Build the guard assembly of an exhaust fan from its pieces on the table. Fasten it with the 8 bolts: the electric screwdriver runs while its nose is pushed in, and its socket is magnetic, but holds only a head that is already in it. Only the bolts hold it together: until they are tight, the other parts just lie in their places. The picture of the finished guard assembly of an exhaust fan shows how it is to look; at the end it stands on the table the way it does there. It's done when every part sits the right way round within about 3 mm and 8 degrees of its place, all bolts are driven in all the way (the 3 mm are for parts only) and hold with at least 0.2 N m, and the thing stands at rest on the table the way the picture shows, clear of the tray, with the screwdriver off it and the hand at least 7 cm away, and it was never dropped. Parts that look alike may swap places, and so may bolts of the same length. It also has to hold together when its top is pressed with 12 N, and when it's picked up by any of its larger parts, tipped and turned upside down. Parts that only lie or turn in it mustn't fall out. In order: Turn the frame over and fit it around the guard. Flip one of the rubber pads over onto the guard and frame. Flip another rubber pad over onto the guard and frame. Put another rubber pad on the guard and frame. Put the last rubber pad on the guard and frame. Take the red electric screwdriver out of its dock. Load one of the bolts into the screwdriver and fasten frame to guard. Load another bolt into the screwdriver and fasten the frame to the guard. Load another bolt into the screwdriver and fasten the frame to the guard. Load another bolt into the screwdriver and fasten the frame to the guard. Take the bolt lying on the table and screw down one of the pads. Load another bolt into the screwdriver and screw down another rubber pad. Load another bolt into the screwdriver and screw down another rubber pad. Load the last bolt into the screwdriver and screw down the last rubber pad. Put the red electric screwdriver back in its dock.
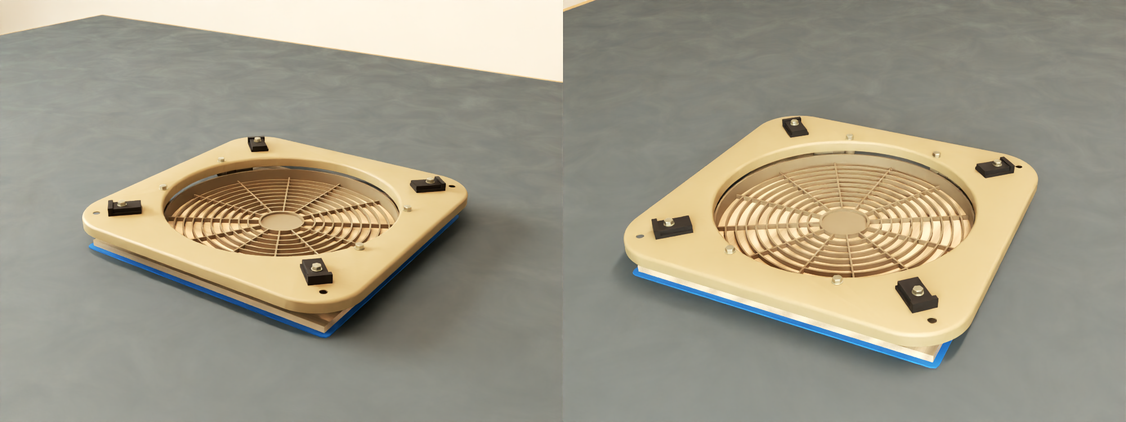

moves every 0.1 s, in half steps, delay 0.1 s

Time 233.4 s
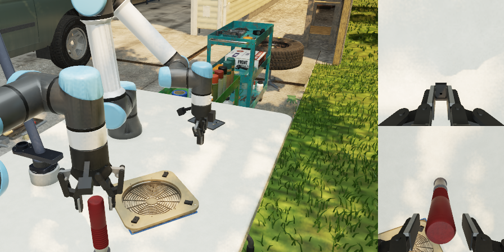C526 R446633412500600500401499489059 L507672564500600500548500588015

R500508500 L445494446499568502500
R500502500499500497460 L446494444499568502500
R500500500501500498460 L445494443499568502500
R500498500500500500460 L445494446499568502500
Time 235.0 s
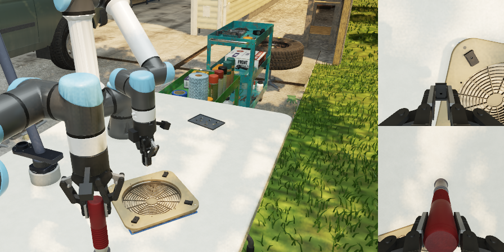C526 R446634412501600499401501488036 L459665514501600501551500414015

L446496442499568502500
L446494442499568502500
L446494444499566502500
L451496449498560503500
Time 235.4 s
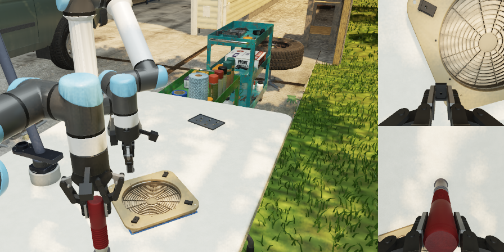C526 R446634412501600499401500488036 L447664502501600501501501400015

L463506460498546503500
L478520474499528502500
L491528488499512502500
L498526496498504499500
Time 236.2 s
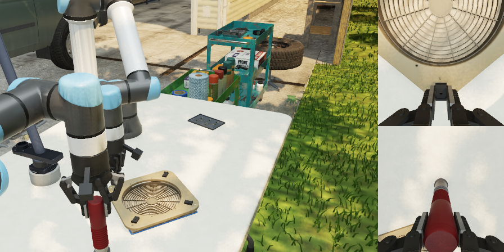C526 R446634412501600500401501488036 L439669494500600500470500405015

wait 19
R500498500 L500502500
R500490500 L500510500
R500480500 L500516500
R501468498 L502518501
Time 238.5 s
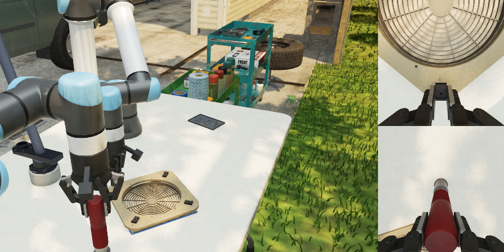C526 R446632412501600500401501488036 L439671494500600500470500405015

R501456498 L501514503
R501444498 L499508502497500501500
R501436498 L498504499
R501430498 L500504500500500500500
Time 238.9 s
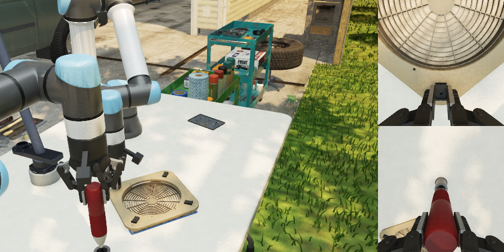C526 R446621412501600500401501488036 L439674494500600499470499405015

R501430498 L500504500
R501432498 L499504502
R500442500 L499504502
R499458502
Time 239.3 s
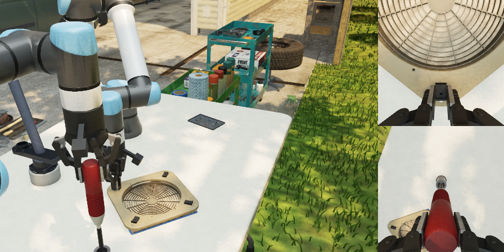C526 R446607412501600500401501488036 L439674494500600499470500405015

R500476500
R500490500
hold
hold
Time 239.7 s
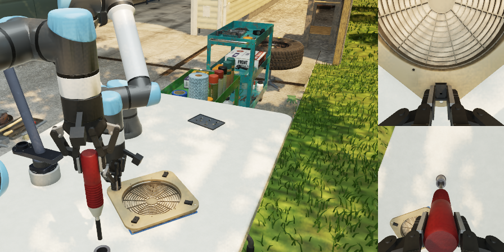C526 R446604412501600500401500488036 L439675494500600499470500405015

hold
hold
R500496500
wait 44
R502498501 L500500500500500500514
R504498509500496500500 L500500500500500500508
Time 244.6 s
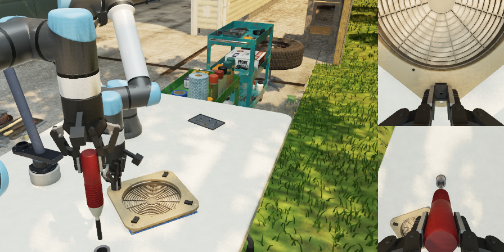C526 R446604412501600500401501488036 L439675494500600499470500405020

R508498518500490500500
R514496536500482500500
R521496553500474500500
R530494570500466500500 L501492498
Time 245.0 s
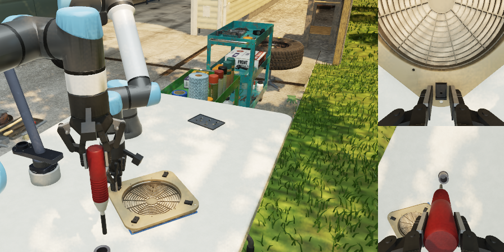C526 R449604420500600499403500475036 L439675494500600500470500405023

R538492583501460498500 L502482501
R538492591501456498500 L502466504500498500500
R536492594502454501500 L504458509500492500503
R536494594502454501500 L517472528500474500503
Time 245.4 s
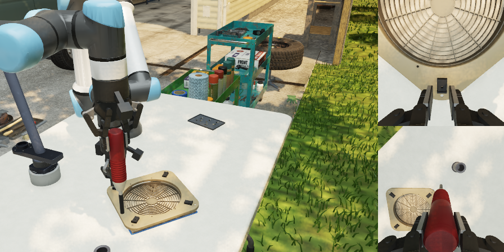C526 R457603439500600499416500445036 L440668495500600499473499404026

R540494592503454499500 L532490550500456500494
R544494594503454499500 L543498566502442501500
R544496594501454498500 L546498572502434501500
R543494595501454498500 L546500577500432500500
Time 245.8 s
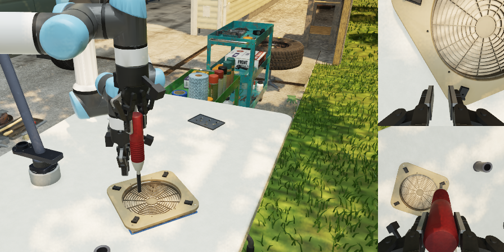C526 R466602460501600499441500420036 L448667508500600499513499401020

R542492597502454501500 L546500581501432498500
R541494594502454501500 L546500581503430499500
R540494592501452498500 L546500577503430499496
R538494591501454498500 L545500576501432498500
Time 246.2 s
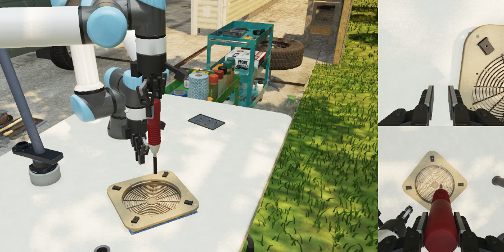C526 R475601481501600499473500404036 L458667526500600499561499421020

R539494593502454501500 L545502578501432498495
R538496591502454501500 L547502579503432499500
R538498588501456498500 L550502579503432499500
R539498589501454498500 L551502577503432499500
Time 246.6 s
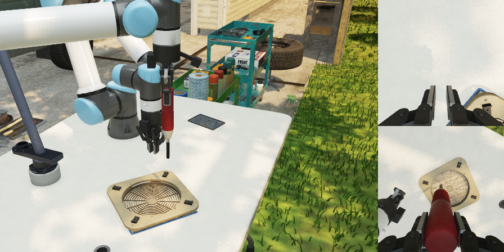C526 R484601501500600500508500400036 L469667543501600499593499462015

R539500589502454501500 L547502575503432499500
R540496592503456499500 L546500577501432498500
R538494591501458498500 L545500578501432498496
R532494578501464498500 L545500578503432499500
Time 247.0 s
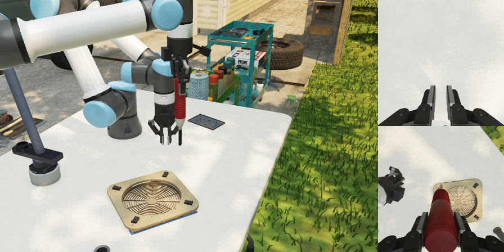C526 R492600522501600500541500409036 L479667560501600499599499513012

R528496564500470500500 L546500581503430499500
R520496541500480500500 L547500579501430498500
R511498525500488500500 L548500578501432498500
R506498510503494499500 L548498578503432499500
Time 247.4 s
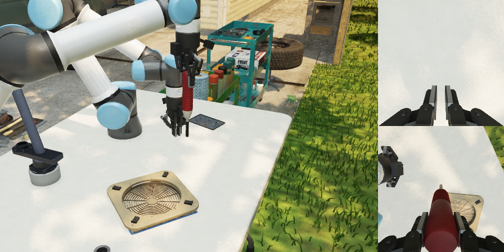C526 R497600532500600500556499417036 L489668577502600499579499561011

L547498579503432499500
R501496498 L547498579501432498503
L547500579501432498500
L546500581503430499495
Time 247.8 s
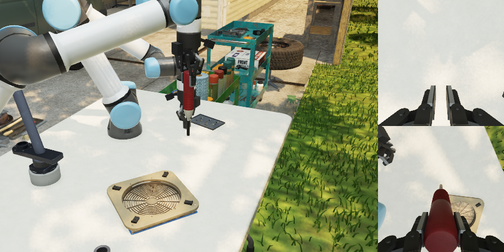C526 R497600532501600501557500418036 L499667594502600500538499593014

R500498500 L547500579503430499500
L547500579501432498500
L544500580501432498500
L544500580501432498500
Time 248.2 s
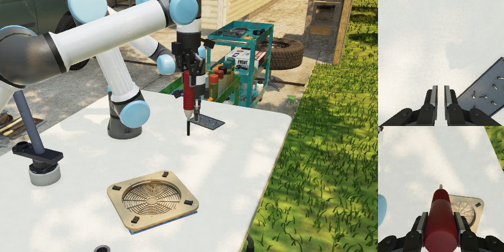C526 R497600532501600501557500418036 L509667612501600501486499599009

L547502579503432499500
L547502579503432499500
L545500578501432498500
L542502572501436498500
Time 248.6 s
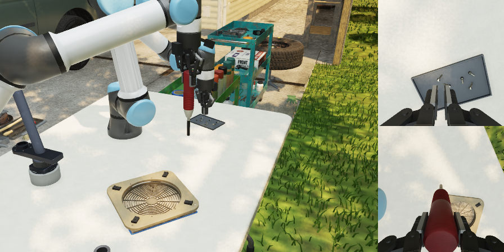C526 R497600532501600501557500418036 L519667629501600502438499579009

L536506562501446498500
L525516542501462498500
L515526522501478498500
L507530508501490498500
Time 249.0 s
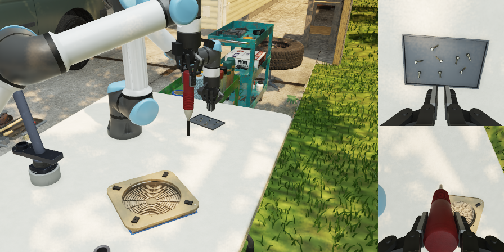C526 R497600532501600501557500418036 L524671639501600502417499556009

L503526502
L500516500
hold
hold
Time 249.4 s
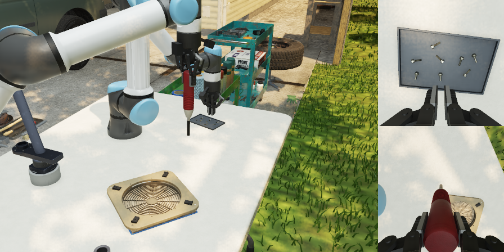C526 R497600532500600501557500418036 L525674640501600502417500555009

hold
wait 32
L500506500
L500514500
L500520500500498500500
